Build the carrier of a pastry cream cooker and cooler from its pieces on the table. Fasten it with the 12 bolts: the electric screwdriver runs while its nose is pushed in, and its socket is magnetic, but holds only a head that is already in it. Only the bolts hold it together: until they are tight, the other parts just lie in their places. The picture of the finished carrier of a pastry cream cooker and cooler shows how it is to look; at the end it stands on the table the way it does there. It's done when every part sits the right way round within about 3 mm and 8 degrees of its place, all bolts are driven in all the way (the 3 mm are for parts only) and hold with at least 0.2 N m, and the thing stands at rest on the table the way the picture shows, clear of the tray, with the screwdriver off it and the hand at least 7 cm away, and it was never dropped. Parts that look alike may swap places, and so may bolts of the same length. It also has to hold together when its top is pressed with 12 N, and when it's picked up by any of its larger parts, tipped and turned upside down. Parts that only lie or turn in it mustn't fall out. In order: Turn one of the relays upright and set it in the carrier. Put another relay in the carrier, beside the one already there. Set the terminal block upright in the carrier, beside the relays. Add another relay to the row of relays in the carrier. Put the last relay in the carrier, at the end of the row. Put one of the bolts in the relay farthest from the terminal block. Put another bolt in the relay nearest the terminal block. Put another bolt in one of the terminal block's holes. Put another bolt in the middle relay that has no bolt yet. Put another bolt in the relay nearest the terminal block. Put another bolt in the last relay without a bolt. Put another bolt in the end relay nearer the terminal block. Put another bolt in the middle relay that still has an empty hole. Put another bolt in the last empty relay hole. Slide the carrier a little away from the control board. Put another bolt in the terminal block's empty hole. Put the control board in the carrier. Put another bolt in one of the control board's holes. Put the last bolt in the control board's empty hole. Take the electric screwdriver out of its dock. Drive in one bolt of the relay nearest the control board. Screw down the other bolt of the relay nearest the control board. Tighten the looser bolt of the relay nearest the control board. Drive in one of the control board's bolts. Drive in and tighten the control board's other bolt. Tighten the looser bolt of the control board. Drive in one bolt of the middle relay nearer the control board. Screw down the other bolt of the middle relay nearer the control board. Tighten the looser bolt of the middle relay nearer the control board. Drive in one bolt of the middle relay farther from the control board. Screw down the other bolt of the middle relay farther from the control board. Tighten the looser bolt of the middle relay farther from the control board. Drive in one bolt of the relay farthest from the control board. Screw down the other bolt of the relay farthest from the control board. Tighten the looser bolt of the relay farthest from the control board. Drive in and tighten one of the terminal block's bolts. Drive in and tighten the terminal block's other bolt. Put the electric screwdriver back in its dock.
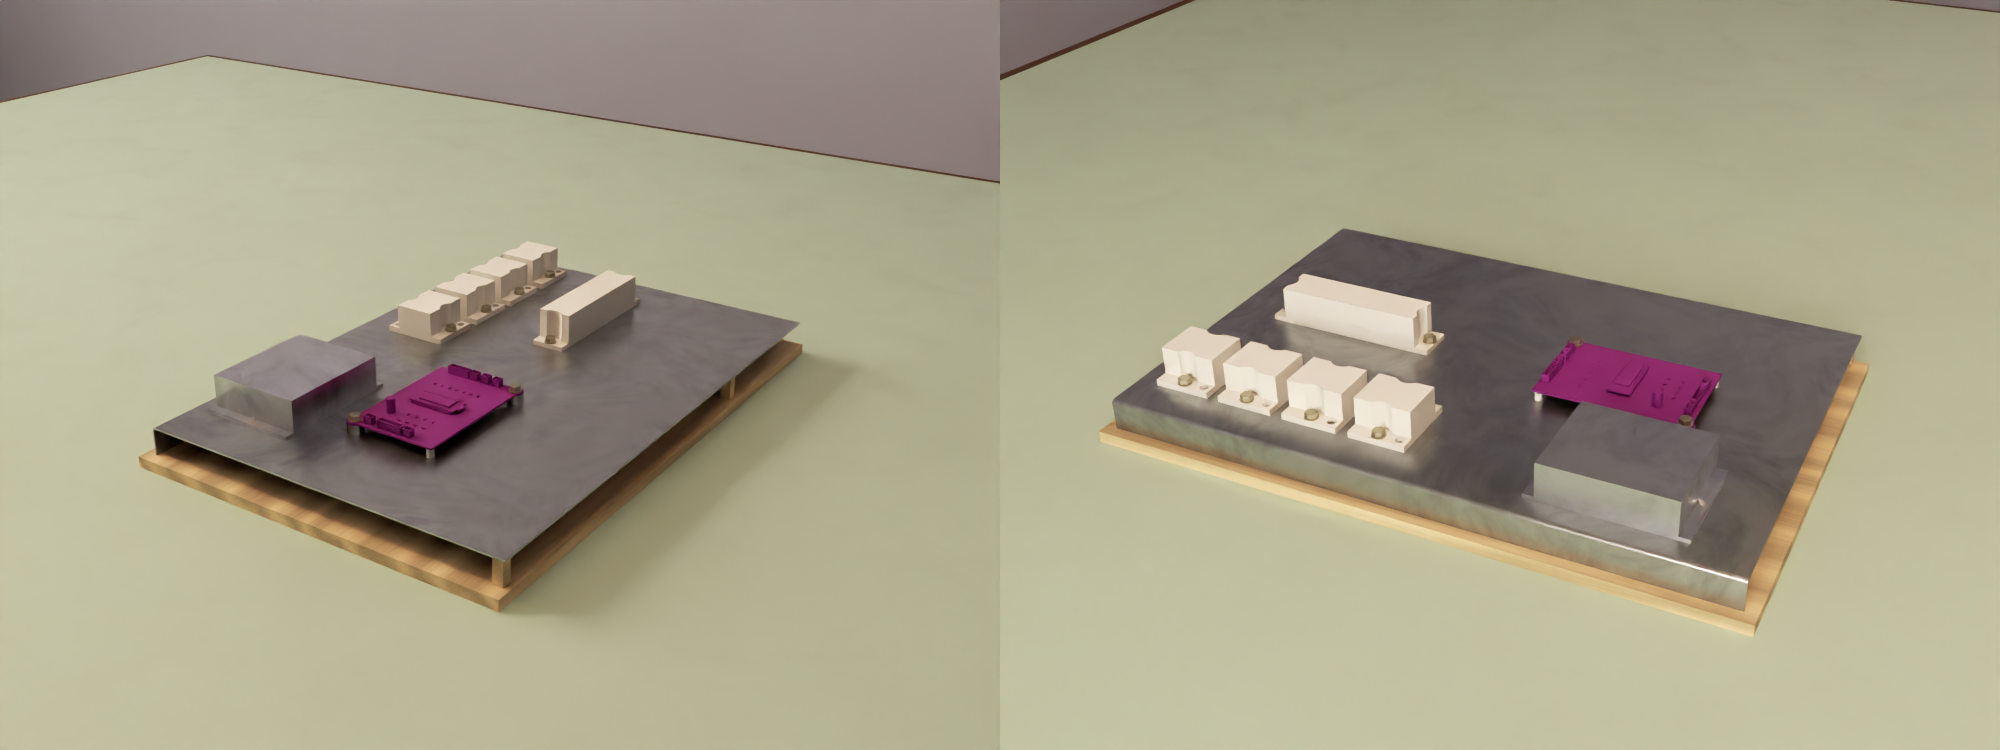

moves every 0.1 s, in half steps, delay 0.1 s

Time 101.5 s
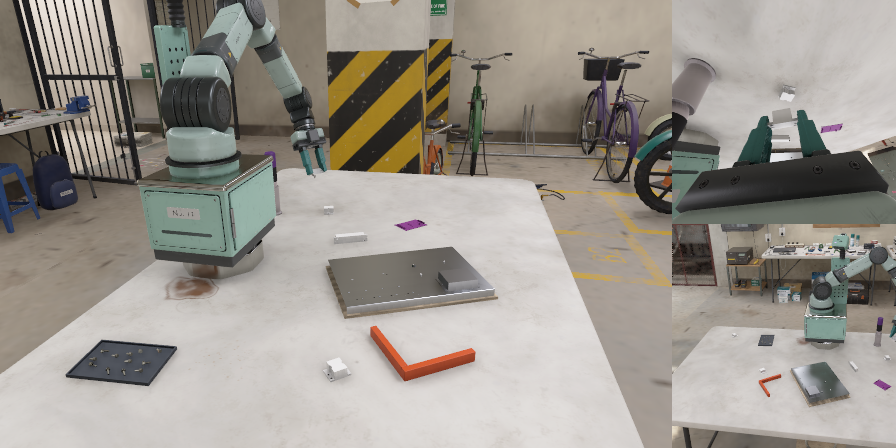C522 R480597600523590463585500552037e436483578

R553466459525480518500
R552474456524480520500
R550478455524480520500
R546486454524480522500
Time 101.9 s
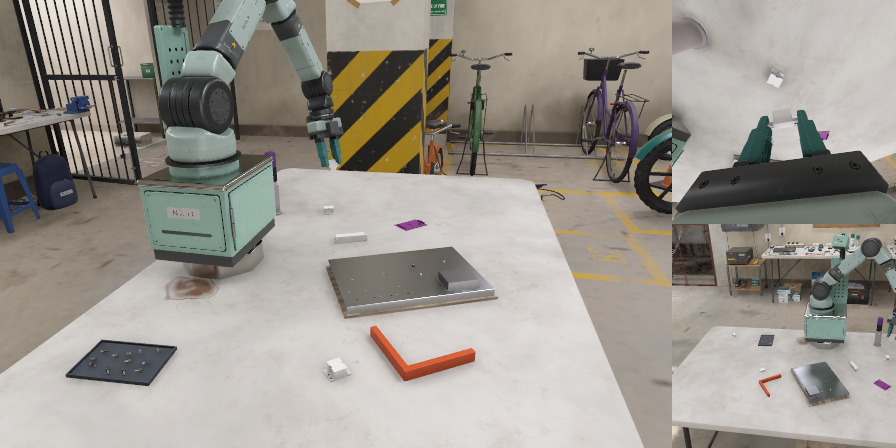C522 R493589589512598486574500567037e454467557

R546492454523478524500
R549496453523478524500
R546500454520480525500
R548506450519480527500
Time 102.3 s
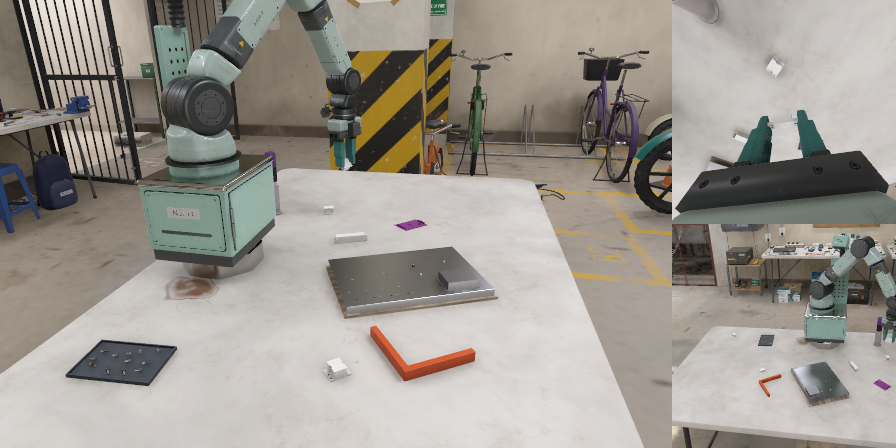C522 R501588581498600501564500576037e468465543

R545512451519478527500
R545522447518478526500
R542528448518480526500
R541536445515480527500
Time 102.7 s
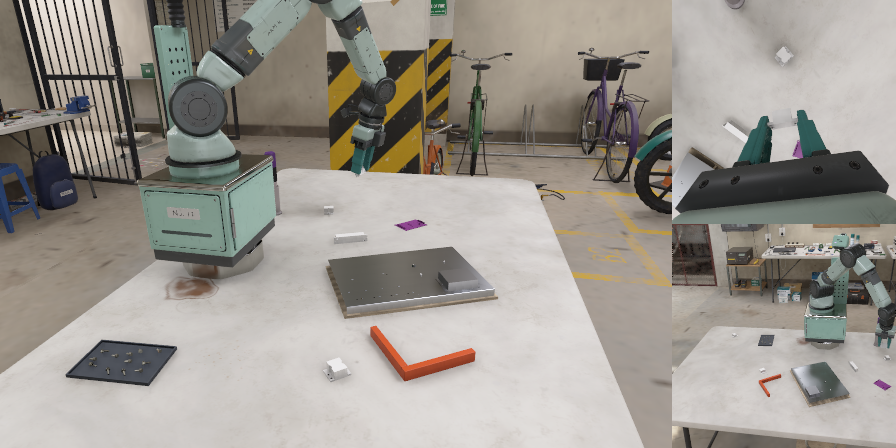C522 R511590570477597513551501586037e486472525

R544546442514478529500
R542556443512478529500
R543564440512480529500
R541564441511482528500
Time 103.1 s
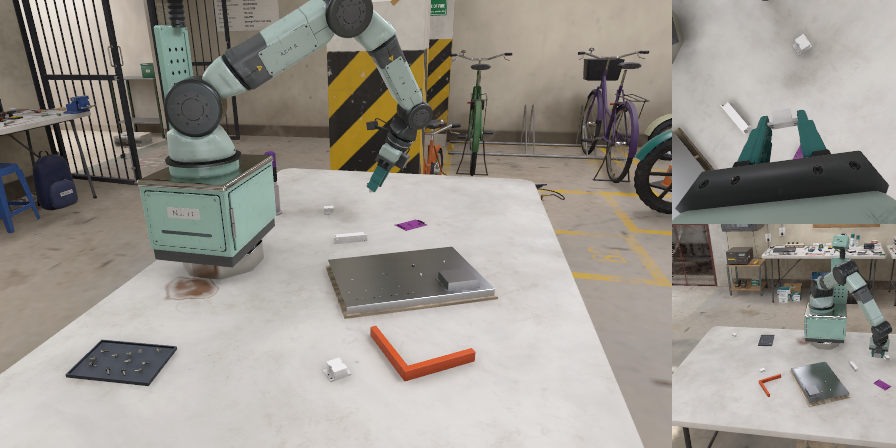C522 R520600558455588518537501593037e501490513

R538562446507482526500
R530556456505484521500
R524550462504488517500
R520544471504490512500
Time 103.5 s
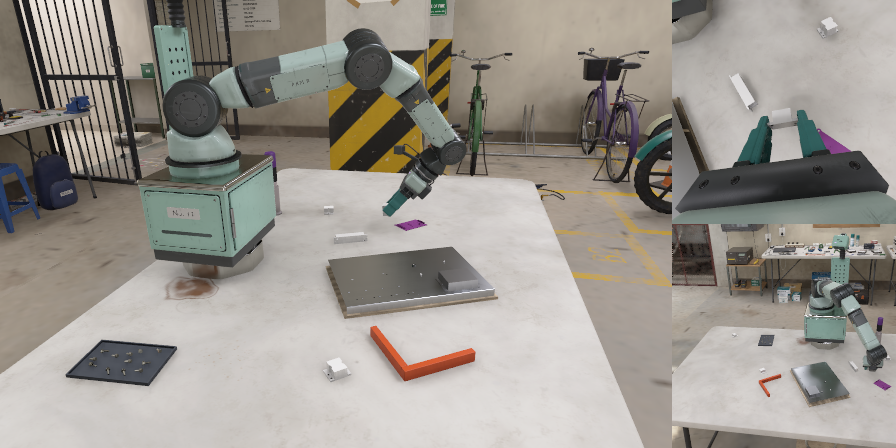C522 R528613546437576516525501597037e511515509

R514542480503494510500
R508536490500496506500
R503526497
R502516501
